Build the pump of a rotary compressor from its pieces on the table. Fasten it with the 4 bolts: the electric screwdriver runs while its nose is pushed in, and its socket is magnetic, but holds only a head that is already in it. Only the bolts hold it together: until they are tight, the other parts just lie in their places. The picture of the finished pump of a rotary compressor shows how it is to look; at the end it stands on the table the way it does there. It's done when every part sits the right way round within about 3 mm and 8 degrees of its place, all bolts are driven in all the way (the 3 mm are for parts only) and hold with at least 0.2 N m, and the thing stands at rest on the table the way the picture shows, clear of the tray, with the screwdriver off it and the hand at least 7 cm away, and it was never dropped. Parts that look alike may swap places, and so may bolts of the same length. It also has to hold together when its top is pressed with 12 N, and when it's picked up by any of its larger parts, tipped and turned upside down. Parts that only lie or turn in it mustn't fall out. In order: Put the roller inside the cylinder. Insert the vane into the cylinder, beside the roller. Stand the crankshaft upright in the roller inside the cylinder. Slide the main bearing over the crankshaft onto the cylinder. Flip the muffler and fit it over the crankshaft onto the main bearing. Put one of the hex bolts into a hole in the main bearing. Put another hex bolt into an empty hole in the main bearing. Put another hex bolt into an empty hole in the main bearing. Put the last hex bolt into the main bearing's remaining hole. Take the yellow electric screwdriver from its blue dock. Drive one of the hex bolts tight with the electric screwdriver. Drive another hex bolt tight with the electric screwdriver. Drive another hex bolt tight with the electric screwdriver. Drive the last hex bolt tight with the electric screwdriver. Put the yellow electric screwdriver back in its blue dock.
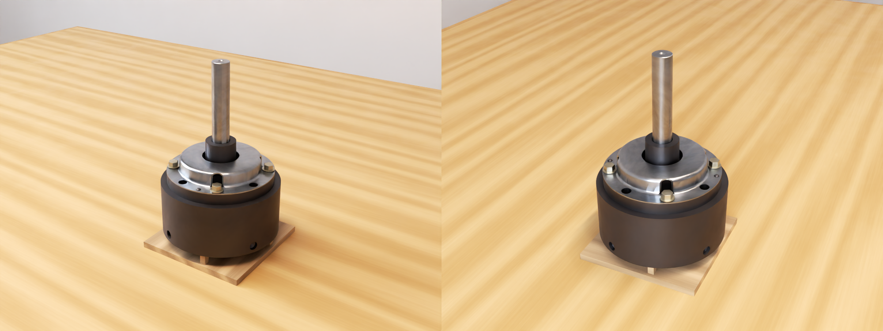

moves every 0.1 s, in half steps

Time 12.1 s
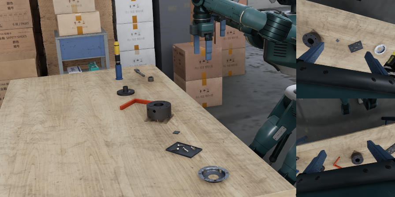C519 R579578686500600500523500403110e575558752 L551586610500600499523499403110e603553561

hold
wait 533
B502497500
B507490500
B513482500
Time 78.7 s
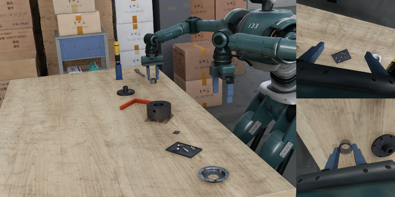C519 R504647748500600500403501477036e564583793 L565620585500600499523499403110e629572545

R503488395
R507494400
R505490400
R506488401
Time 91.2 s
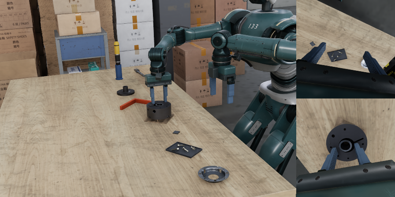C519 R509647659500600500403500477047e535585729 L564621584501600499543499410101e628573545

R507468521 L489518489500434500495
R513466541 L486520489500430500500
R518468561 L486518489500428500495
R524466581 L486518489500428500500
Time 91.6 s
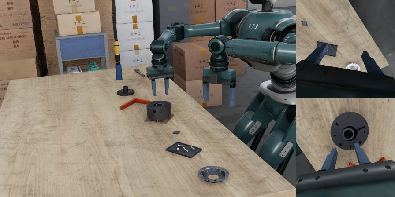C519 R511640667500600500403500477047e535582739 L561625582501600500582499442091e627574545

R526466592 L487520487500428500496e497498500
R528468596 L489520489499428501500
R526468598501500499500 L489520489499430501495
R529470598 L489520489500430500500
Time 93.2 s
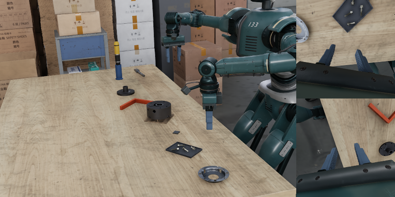C519 R531619732500600500403500477047e568574797 L551642571500600502505498600054e621577546

L484520490499428501496e489500503
Re499506499 L486520489500430500500
L487518487500428500495e489498503
L490524487500428500500
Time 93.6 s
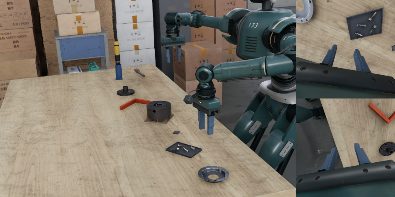C519 R531619732500600500403500477047e568575796 L548647569499600501453499588045e619579546

L487516487499430501495
L492518489500434500500
L490512490500442500500
L493510493500458500500
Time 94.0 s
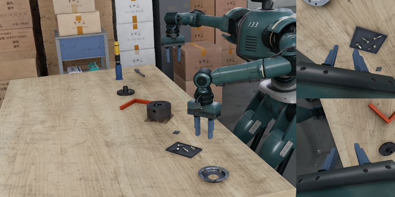C519 R531619732500600500403500477047e568574796 L546650566499600501417499556040e617579547

L493506496500474500500
L496504499500486500500
hold
hold
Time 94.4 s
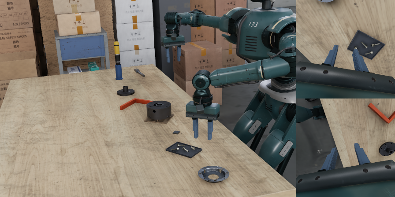C519 R531619732500600500403500477047e568574796 L545651566499600500411499545040e616580547

hold
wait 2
B500498500
B501494500
B503489500
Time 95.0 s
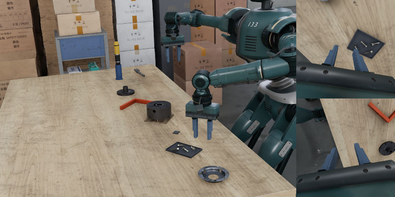C519 R531619733500600500403500477047e568574797 L544651567499600501411499545040e616580548

B504483500
R499500501 B505478500
B506473500
B508470501
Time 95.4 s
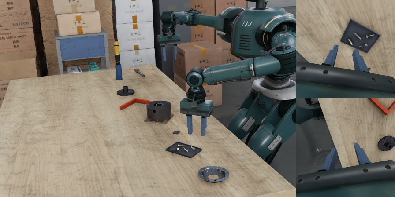C519 R526619743500600500403500477047e564574806 L540651576499600501411499545040e612580556

B508467501
B508465500
B508464500
B509463500
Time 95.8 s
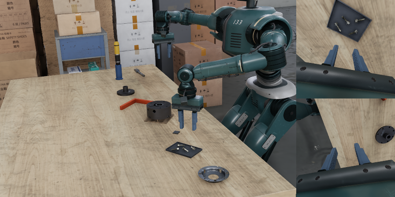C519 R519619756500600500403500476047e557574819 L533651590499600500411499545040e605580570

B509464501
B508466500
B507469500
B507472500
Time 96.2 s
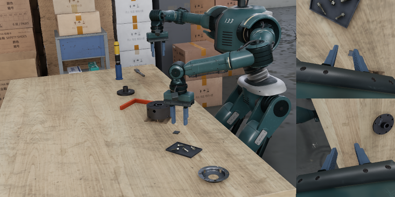C519 R512619770500600500403500476047e550574833 L526651603499600500411499545040e598580583

B506476501
B504481500
B503486500
B502492500
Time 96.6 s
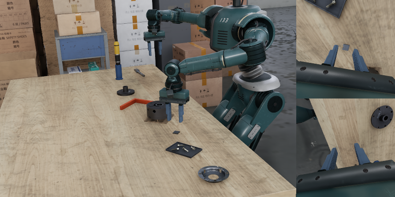C519 R509619776500600500403500476047e546574840 L523651610499600500411499545040e594580591

hold
hold
hold
hold
hold
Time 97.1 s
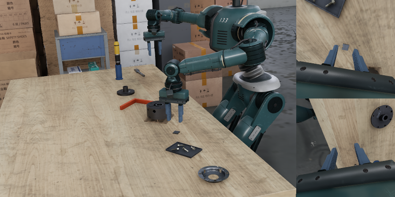C519 R508619777500600500403500476047e545574841 L523651610499600500411499545040e594580592

hold
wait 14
L500504500
L500514500
L499526501
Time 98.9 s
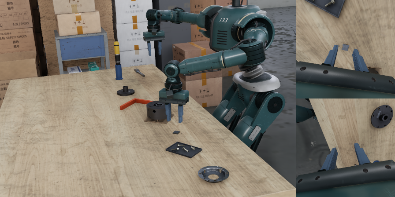C519 R508619777500600500403500476047e545574841 L523652610499600500411499545040e594580592

L499536501
L497538503
L499532504
L499522504
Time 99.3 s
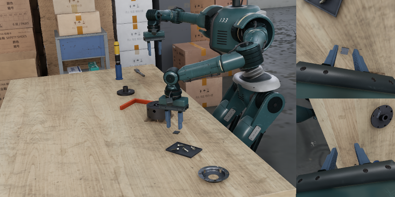C519 R508619777500600500403500476047e545574841 L522660611499600501411499545040e592583593

L501512501
hold
hold
hold
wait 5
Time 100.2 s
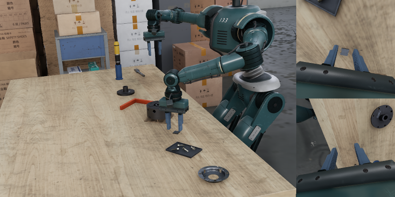C519 R508619777500600500403500476047e545574841 L522661611499600500411499545040e592583593

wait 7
L499502501
L500502503500500500497
L500506503500500500507
L499510504500500500506
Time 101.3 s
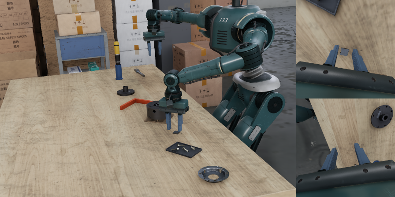C519 R508619777500600500403500476047e545574841 L522662612499600500411499545037e591584593

L499510504
L500510503
L501510501
L503510500500500500496
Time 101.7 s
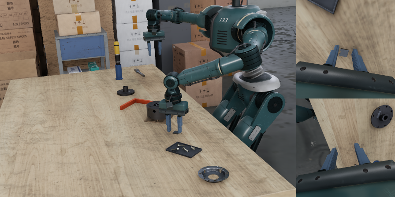C519 R508619777500600500403500476047e545574841 L522664612499600500411499545031e591585593

L501510499
L501510499
L500508500
L500506500
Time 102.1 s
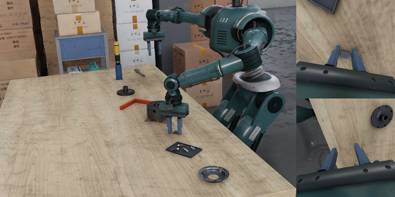C519 R508619777500600500403500476047e545574841 L522666612499600501411499545031e591585593

L499506501
L497506500
L497506500
L500500500
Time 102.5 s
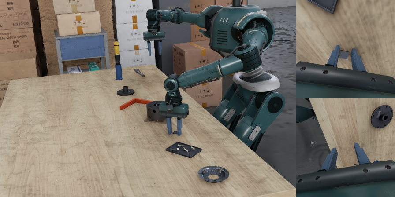C519 R508619777500600500403500476047e545574841 L522667612499600500411499545031e590586594

hold
hold
hold
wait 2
L499500499500500500479
